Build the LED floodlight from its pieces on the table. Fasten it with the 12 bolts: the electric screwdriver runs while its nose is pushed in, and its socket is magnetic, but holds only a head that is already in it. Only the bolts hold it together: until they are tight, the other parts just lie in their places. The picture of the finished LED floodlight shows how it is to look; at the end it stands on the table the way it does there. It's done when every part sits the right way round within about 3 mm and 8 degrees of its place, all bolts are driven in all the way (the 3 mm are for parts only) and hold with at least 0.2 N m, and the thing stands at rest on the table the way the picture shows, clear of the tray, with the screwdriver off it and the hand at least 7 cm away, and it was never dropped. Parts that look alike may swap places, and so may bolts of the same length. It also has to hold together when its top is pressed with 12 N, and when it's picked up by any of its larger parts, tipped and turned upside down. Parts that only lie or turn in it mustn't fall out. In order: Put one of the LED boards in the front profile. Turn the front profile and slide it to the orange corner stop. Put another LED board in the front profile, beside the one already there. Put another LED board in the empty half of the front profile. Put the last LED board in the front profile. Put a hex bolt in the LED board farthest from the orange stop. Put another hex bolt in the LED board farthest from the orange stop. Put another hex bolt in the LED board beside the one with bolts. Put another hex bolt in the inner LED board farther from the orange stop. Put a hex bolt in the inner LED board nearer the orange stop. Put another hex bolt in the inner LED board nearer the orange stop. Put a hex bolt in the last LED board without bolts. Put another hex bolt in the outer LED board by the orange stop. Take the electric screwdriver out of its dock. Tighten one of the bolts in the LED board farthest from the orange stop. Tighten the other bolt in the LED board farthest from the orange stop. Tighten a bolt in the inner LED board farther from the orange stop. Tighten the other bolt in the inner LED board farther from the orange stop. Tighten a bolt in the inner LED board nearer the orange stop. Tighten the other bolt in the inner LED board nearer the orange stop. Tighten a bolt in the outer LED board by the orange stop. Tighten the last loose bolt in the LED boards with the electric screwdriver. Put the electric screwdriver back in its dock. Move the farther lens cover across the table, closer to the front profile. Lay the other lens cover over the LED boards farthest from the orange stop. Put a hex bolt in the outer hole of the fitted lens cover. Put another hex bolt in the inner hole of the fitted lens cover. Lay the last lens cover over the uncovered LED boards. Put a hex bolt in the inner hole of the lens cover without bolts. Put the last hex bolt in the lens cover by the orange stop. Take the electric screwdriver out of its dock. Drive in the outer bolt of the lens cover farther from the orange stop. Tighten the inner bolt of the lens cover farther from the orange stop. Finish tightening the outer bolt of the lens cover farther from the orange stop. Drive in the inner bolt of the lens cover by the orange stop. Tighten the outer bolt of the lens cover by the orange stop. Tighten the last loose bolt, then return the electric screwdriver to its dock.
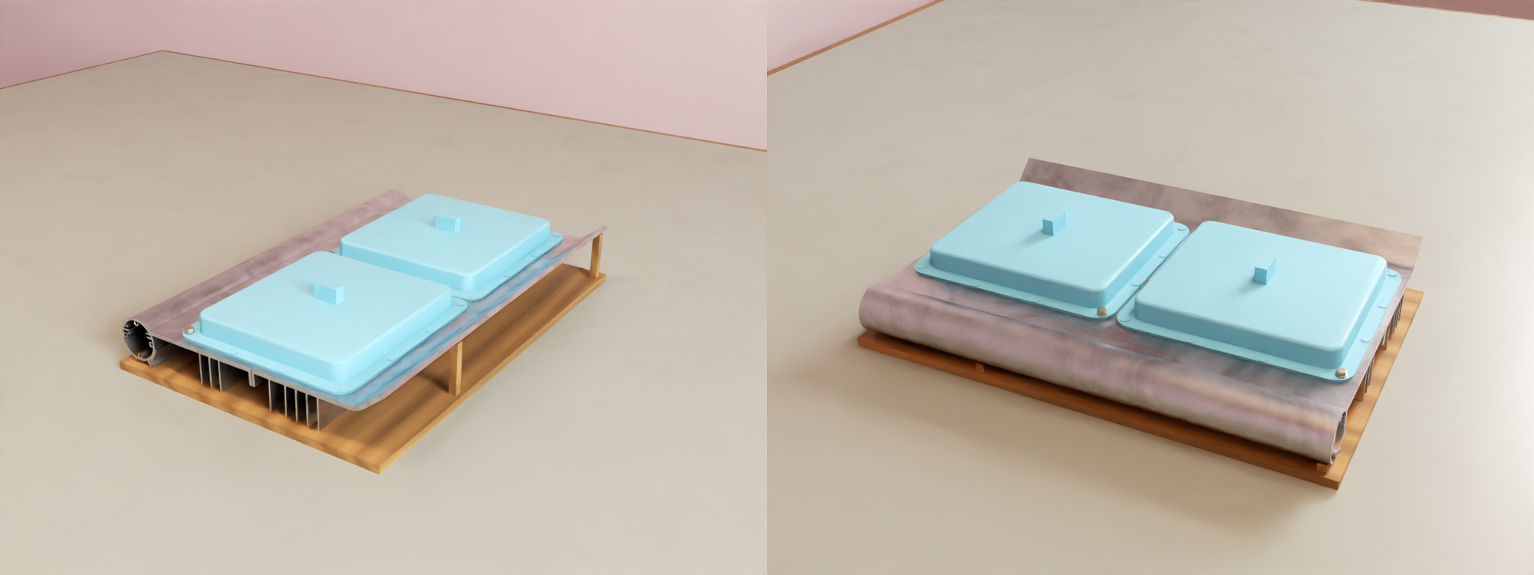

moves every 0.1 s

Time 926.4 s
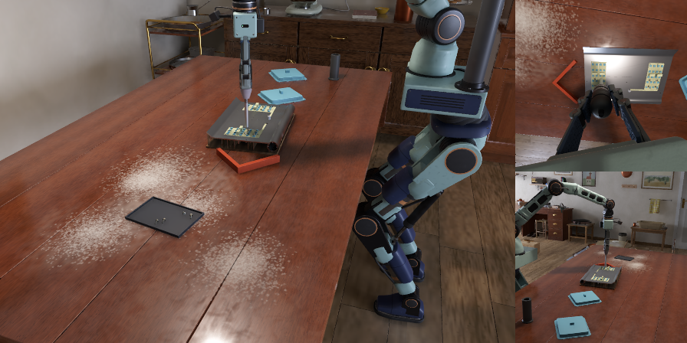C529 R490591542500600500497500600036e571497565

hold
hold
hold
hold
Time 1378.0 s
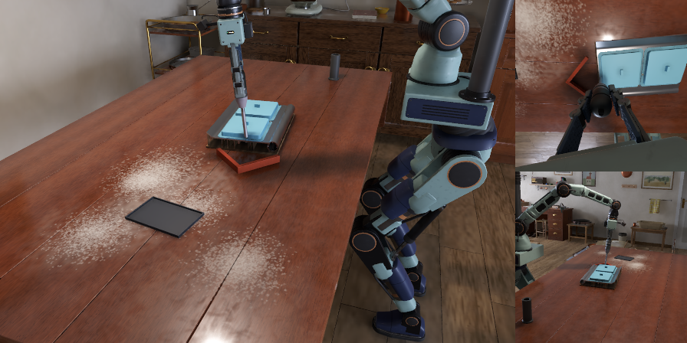C529 R487592528510599497507502600036e562500549

hold
hold
hold
hold
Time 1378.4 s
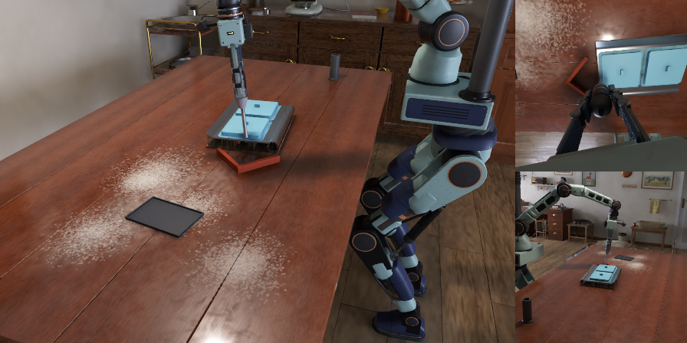C529 R487593528511599497507502600036e561500549

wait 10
R501499500
R503500499501501502500
R504500498502501503500
R505500498502500503500
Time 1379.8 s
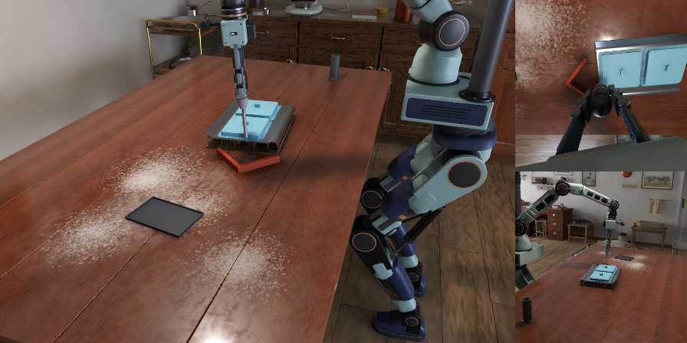C529 R488593528507600499508500600036e563498549

R505500498501500503500
R504500498501500503500
R504501498501500502500
R504501498502500502500
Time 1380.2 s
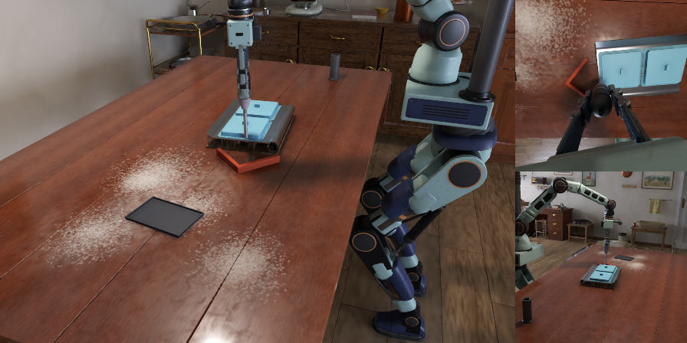C529 R490593527503600501508498600036e567494548

R504501499501500502500
hold
R500501500
hold
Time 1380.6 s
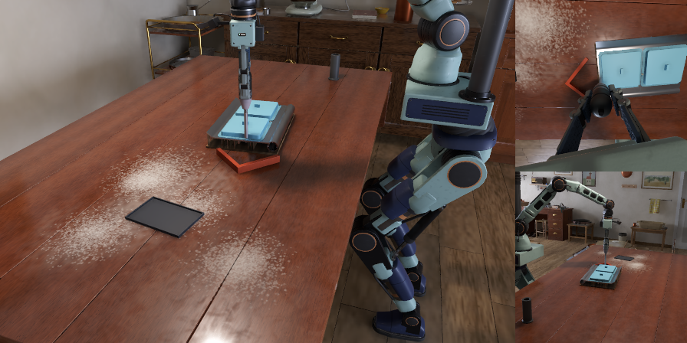C529 R490593527501600502508498600036e569492547

hold
hold
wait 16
R500503500
R500504500
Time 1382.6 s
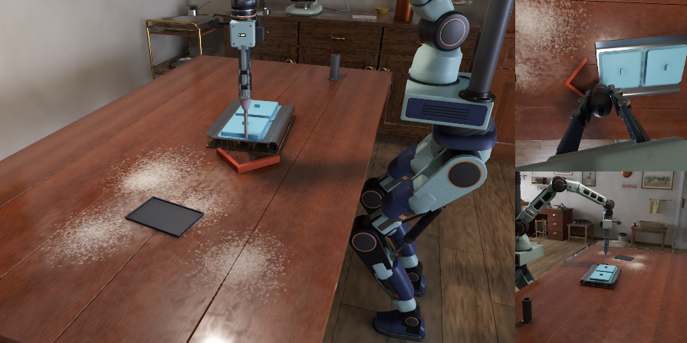C529 R490593527501600502508498600036e569493547

hold
R500503500
R500504500
hold
